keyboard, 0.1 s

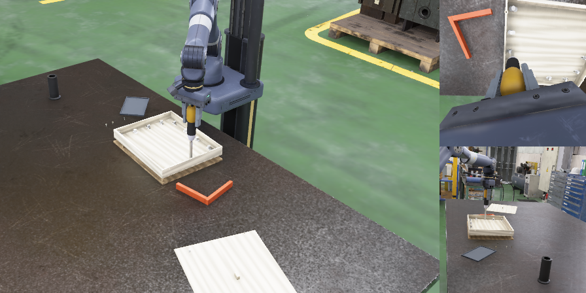R -43 878 1533, 0 100 0, -88 0 48, 36. Base. Camera 1062, 3 54 84, 100 -5 0

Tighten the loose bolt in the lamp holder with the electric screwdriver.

> x36
